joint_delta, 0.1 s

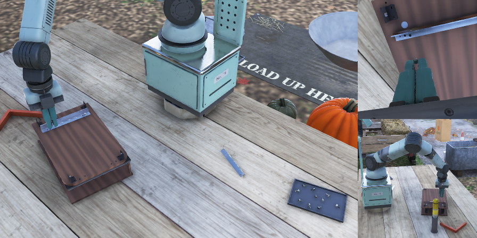R joints 49 56 47 106 -57 42 -44, 465 -144 128, 4 5 -100, -96 29 -2, 6. Camera 835 708 871, -56 -51 -66, -67 75 -1

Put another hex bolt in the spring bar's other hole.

R479514489454502551462494
